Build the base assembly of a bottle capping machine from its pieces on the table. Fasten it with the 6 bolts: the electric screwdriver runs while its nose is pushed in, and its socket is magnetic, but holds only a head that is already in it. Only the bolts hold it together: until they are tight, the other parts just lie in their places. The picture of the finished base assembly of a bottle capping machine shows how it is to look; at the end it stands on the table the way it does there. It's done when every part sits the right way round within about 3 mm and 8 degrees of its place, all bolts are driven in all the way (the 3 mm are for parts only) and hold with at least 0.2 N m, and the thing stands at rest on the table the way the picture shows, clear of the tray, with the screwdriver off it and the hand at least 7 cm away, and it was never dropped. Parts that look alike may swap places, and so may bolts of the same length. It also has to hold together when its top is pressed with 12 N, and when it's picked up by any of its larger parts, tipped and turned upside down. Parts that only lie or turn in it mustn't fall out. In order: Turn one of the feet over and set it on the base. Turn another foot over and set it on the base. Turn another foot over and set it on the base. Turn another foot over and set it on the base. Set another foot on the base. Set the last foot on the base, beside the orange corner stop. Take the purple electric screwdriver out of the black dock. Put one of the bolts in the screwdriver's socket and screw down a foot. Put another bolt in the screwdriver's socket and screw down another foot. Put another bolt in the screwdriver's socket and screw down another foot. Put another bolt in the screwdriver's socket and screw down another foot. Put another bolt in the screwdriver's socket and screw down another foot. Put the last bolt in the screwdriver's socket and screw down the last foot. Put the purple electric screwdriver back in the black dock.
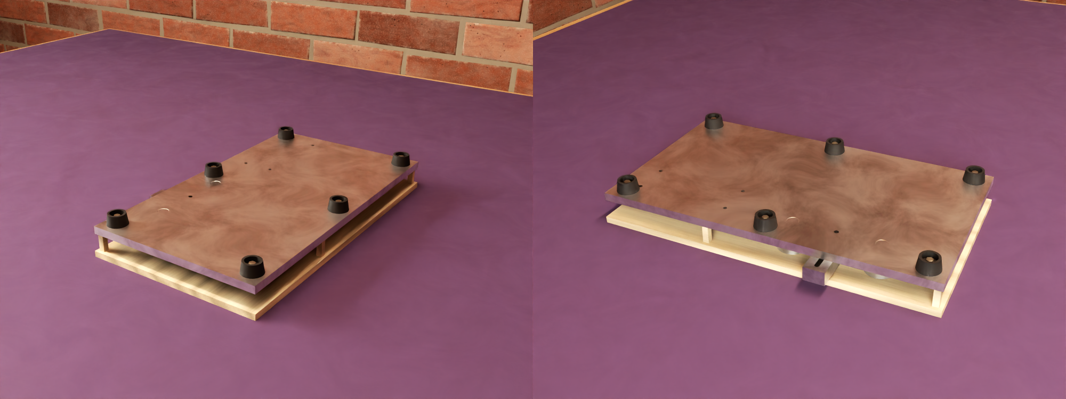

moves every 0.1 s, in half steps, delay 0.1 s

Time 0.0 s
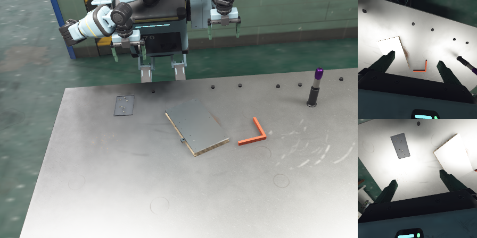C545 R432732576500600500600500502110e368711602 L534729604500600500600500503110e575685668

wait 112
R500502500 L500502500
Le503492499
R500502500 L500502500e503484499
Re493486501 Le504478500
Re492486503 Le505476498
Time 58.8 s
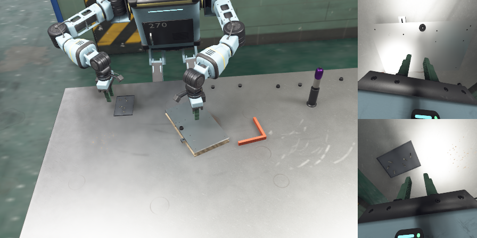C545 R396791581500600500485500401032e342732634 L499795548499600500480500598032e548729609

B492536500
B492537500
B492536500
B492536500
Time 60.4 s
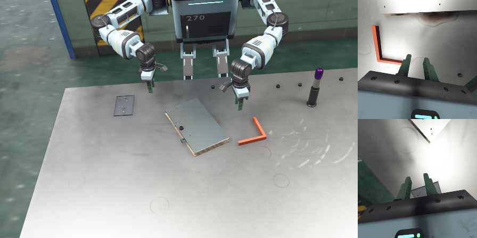C545 R446791594500600500485500401032e389732646 L548795561499600500480500598032e596729621

hold
hold
hold
hold
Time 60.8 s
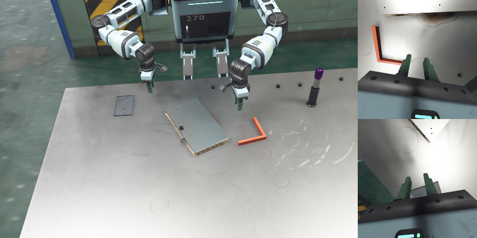C545 R446791594500600500485500401032e389732646 L548795560499600500480500598032e596729621

hold
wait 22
R506500501500500496496 L505500503
R517498502500498487500 L519500512
R534494504499496470500 L536500526
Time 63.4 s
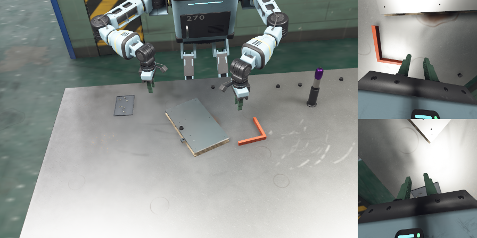C545 R446791594501600500485500401031e389732646 L549795561499600500480500598032e596729621

R557492507501496454500 L556502540
R573490506501494442500 L571502550
R579486505499492436500 L579504556
R580482506497492431500 L582504558
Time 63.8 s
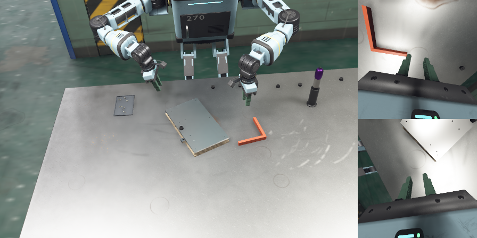C545 R456790595527596501488504401028e386735650 L558795567499600499480501598032e612728626

R580480506497494431500 L582504558
R578480506497496431500 L582504556
R578478506496496430500 L583506554
R577476508496496430500e514562512 L583504554
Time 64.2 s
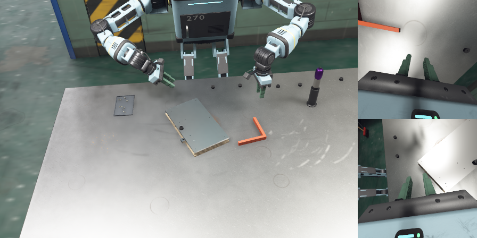C545 R476786596575566502498506400028e385744654 L578796582499600499480501598032e631727637

R576474505496496430500 L584502555e563490566
R571476503495498435500 L584502555
R562480503495500444500 L585506557
R554486505496500460500 L584510559
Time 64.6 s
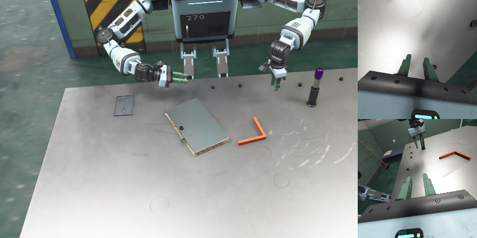C545 R492780598598521503503502400028e391759656 L597796594499600499480501598032e646726653

R545488505499500477500 L583504557
R535494502499500488500 L583506554
R525500499 L581514553
R514500498 L578524549
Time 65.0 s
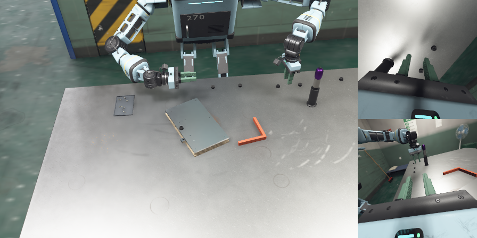C545 R502778598600500503503500400028e399769656 L616798606499600499480501598032e656726671

R504500500 L574532545
L559534537
L540528527
L521520515
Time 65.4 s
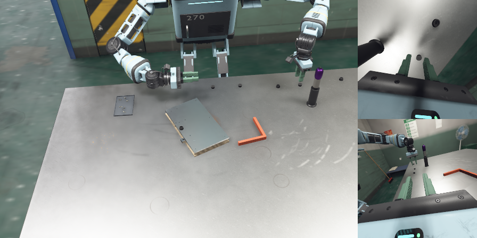C545 R504778598600500503503500400028e400770656 L631804616499600499480500598032e660727685

hold
L502502501
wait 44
L500502500
L500510500
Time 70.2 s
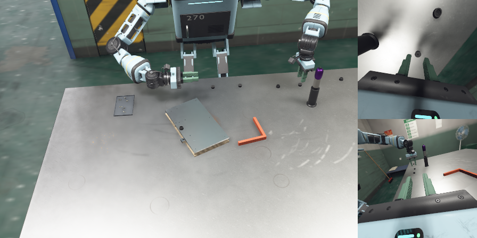C545 R504778598600500503503500400028e400770656 L634807618499600500480500598032e661727687

L499520502
L501528503
L501532503
L499530502
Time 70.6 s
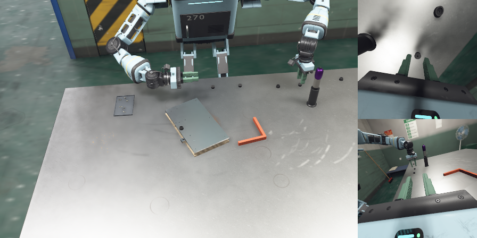C545 R504778598600500503503500400028e400770656 L634811619499600500480500598032e660728686

L500522500
L501514498
L500508500
L500504500
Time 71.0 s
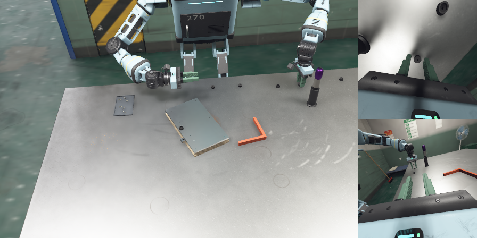C545 R504778598600500503503500400028e400770656 L634816619499600500480500598032e660729684

hold
hold
hold
L500500500500500500497
hold
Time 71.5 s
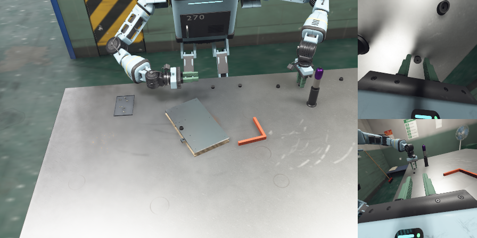C545 R504778598600500503503500400028e400770656 L634817619499600500480500598032e660729684

L500500500500500500497
hold
L500500500500500500497
hold
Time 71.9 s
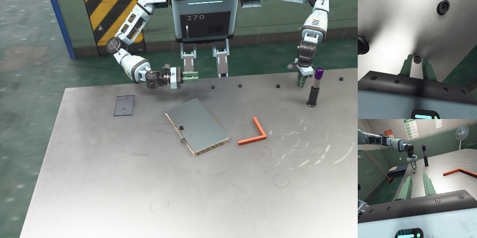C545 R504778598600500503503500400028e400770656 L634817619499600500480500598026e660729684

L500500500500500500497
hold
L500500500500500500497
hold
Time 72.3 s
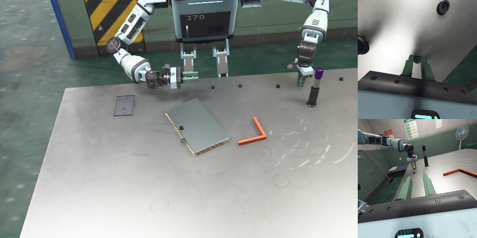C545 R504778598600500503503500400028e400770656 L634817619499600500480500598020e660729684

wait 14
R504500500 L500496500
R515500501 L500488500
R529500501 L499478502
R541500503 L499464502
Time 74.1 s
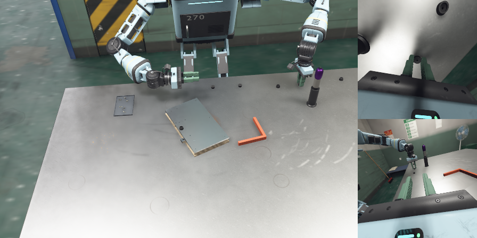C545 R505778598600500503503500400028e400770655 L634816619499600500480500598019e660729685

R546500503 L491454500
R539498502 L472456497
R531500500 L451462490
R522500500 L426472482e491494457
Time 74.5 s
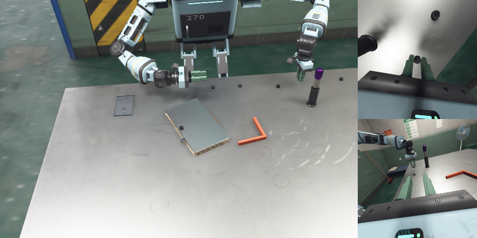C545 R514777599600500503503500400028e405772652 L631807619499600499480501598019e661727686

R513500500 L411478476
L405482478
L404484482
R500500500 L404482482500500504500e473498434
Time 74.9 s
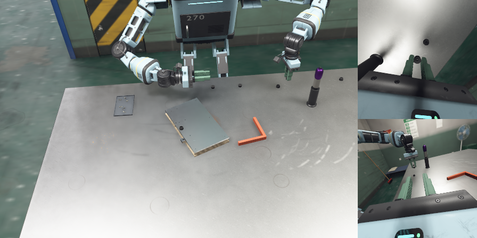C545 R518778599600500503503500400028e407773651 L613801614500600500480500598019e658727675

L402480481500502513500
L398480483499504529500
L393482485497506546500
L391478484496506561500
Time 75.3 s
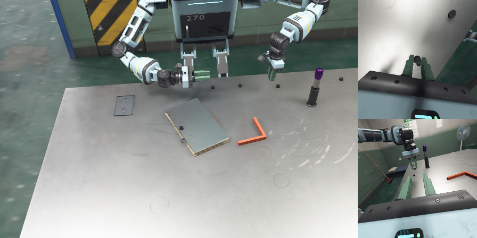C545 R518778599600500503503500400028e407773650 L591797610489599499481498598019e652727663

L388472481496508570500e498518499
L388470481494508573500
L388466478493506575500
L390466477491506574500
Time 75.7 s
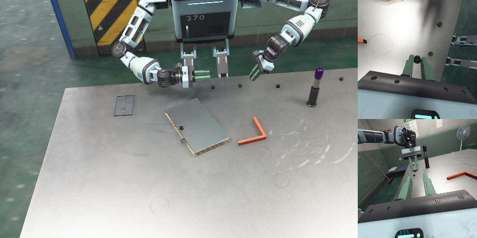C545 R518778599600500503503500400028e407773650 L566791607443582499489494599019e651732661

L396466475491504574500
L395466477491502574500
L398466479490500571500
L408468482490500562500
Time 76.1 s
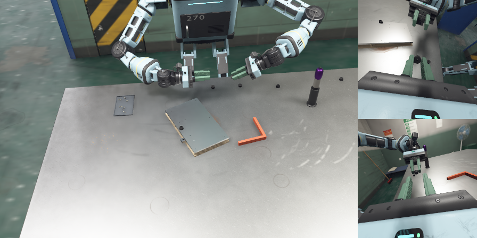C545 R518777599600500503503500400028e407773650 L545785603411546498495495600019e645748658

L421472486491500552500e439588491
L438482490494498533500
L454492494498498517500
L470496498
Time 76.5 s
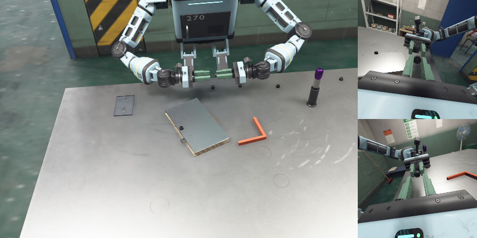C545 R518778599600500503503500400028e407773650 L524778599400504497497500600019e633766655

L482500500499500502500
hold
hold
hold
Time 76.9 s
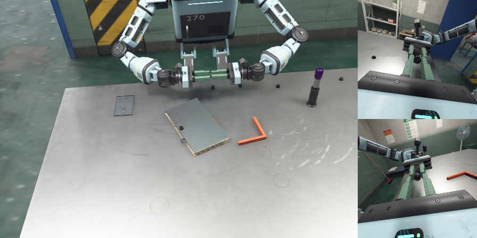C545 R518778599600500503503500400028e407773650 L519777599400500497497500600019e629768654

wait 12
R503500499
R507500499
R509498500
R509498500
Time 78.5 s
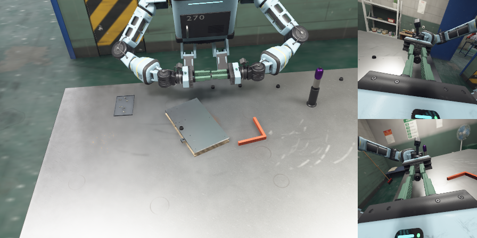C545 R518777599600500503503500400028e407773650 L520777599400501497497500600019e629768654

R509500500
R509500500
R500500500
R497500501
